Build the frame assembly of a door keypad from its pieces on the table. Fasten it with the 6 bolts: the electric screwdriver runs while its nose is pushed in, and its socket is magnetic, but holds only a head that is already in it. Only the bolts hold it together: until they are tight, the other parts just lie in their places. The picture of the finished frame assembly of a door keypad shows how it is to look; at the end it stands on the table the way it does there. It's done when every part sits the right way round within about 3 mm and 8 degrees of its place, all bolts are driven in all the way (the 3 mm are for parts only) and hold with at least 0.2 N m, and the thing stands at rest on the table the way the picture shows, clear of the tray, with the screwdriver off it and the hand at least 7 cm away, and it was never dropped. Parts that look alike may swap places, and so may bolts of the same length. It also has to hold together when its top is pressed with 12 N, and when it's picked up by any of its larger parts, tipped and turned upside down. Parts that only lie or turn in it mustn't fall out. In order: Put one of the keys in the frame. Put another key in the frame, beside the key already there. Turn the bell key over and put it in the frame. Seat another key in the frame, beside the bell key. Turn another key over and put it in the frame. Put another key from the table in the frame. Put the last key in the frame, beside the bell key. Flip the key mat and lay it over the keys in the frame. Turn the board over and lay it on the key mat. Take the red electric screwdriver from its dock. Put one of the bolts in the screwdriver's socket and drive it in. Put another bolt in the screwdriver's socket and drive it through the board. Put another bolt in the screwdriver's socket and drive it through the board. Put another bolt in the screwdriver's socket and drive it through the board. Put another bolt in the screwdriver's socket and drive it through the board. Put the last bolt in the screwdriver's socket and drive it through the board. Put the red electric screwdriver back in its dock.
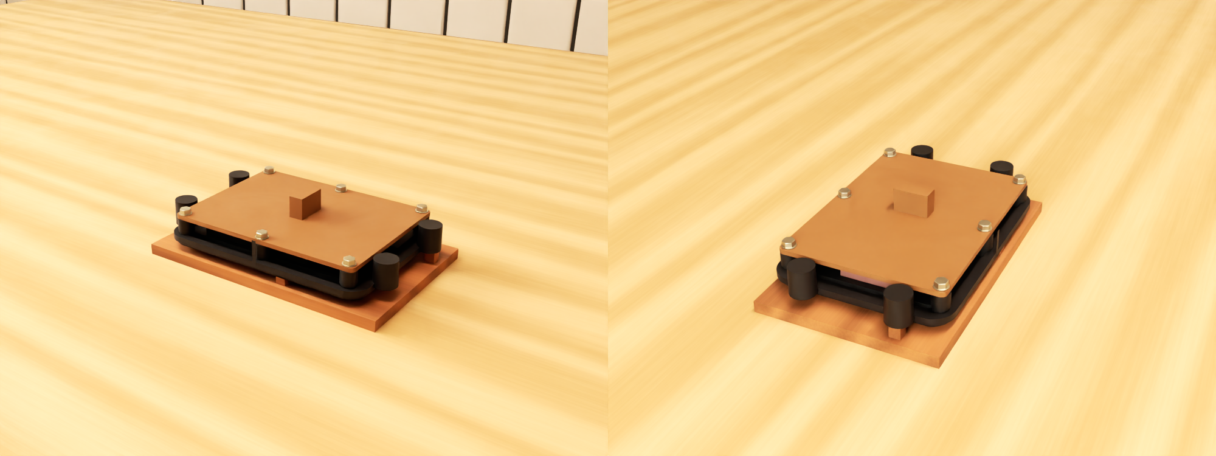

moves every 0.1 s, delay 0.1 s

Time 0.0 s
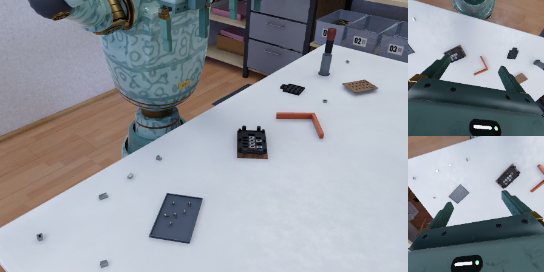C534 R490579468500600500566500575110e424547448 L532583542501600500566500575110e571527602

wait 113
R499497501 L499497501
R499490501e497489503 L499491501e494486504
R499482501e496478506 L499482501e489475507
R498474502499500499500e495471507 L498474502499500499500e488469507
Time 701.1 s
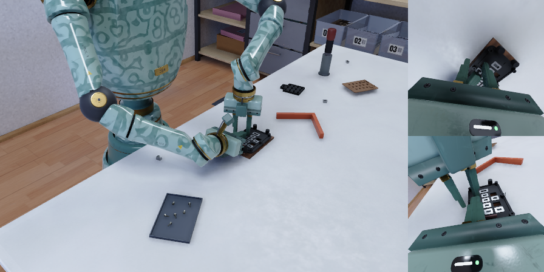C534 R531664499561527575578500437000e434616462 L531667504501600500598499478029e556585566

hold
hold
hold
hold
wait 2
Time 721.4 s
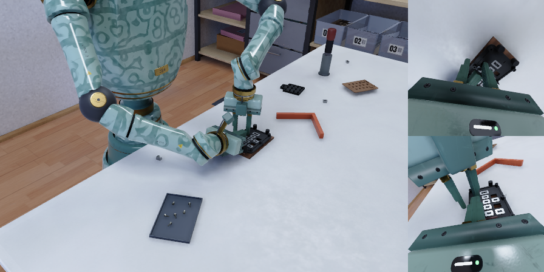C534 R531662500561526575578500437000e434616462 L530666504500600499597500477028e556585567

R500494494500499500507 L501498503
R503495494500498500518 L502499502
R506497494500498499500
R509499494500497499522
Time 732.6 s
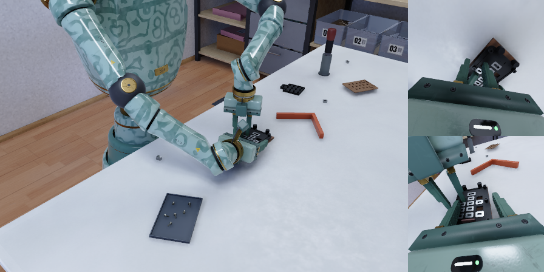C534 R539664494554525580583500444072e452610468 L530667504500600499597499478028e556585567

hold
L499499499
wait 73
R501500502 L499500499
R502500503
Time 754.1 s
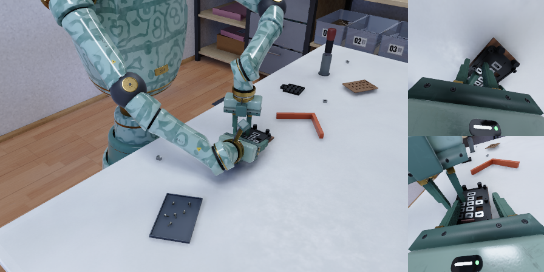C534 R539664494553526580583500445072e453610468 L530667504501600500598499478029e556585566

hold
R502499504
hold
hold
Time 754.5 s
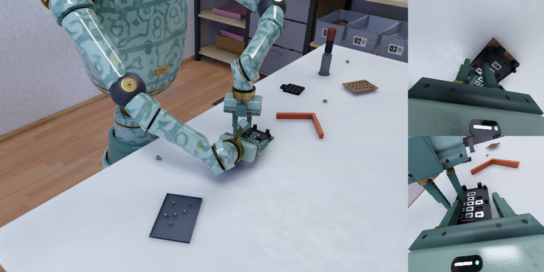C534 R539664494553526580583500445072e452610468 L530667504501600500598499478029e556585566

hold
hold
hold
hold
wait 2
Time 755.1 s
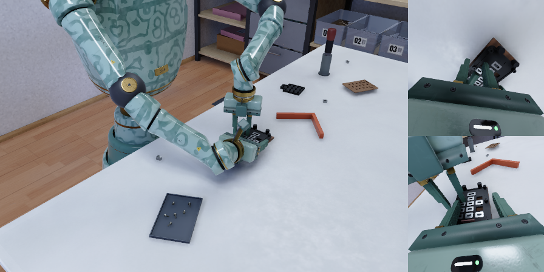C534 R539664494553526580583500445072e452610468 L530667504501600500598499478029e556585566

hold
hold
hold
hold
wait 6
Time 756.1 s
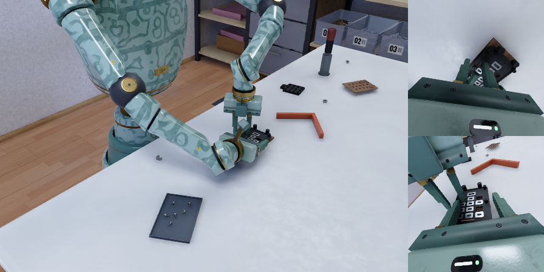C534 R539664494553526580583500445072e452610468 L530667504501600500598499478029e556585566

hold
hold
hold
hold
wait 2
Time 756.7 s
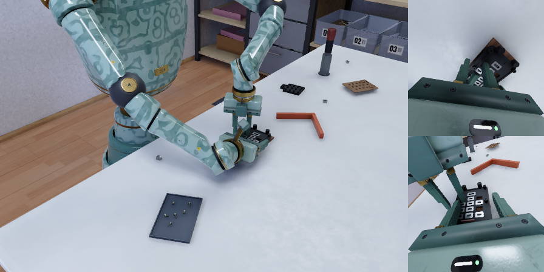C534 R539664494553526580583500445072e452610468 L530667504501600500598499478029e556585566

hold
hold
hold
hold
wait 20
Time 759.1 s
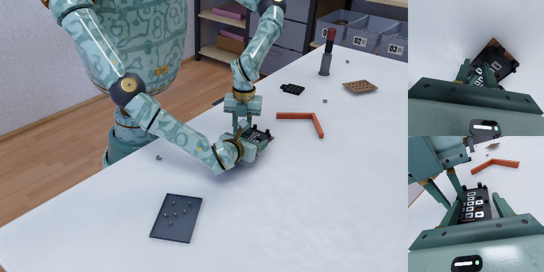C534 R539664494553526580583500445072e452610468 L530667504501600500598499478029e556585566

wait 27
L498498498
L498498499
hold
R502498504 L499498498
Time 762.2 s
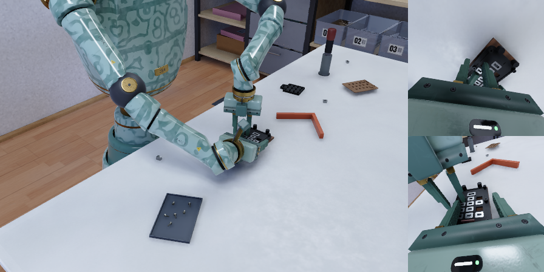C534 R539664494553526580583500445072e452610468 L530666504501600500598499478029e556585566

hold
hold
hold
R500500501500500500500
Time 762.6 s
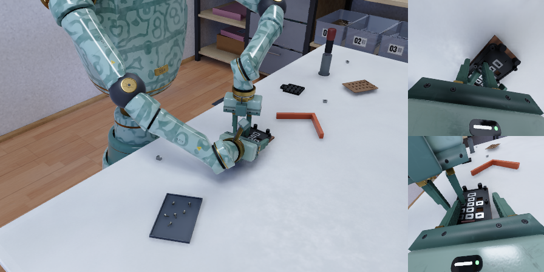C534 R539664495554526580583500444072e452610468 L530666503500600499597500477028e556585566

hold
hold
hold
hold
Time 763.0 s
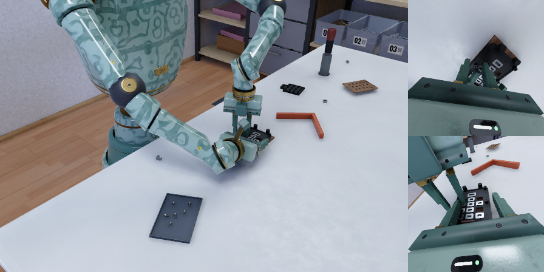C534 R539664495553526581583500445072e452610468 L530666503500600499597500477028e556585566

hold
hold
hold
hold
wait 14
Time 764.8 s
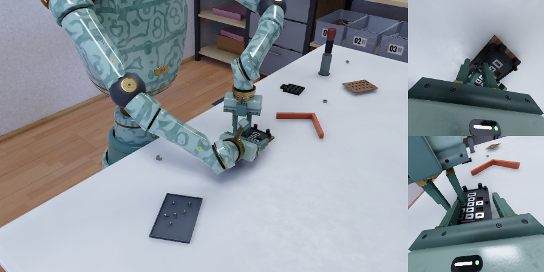C534 R539664495553526580583500445072e452610468 L530666503500600499597500477028e556585566

hold
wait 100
L500498501e502495499
R500500500 L500496502
R499500499 L501493503
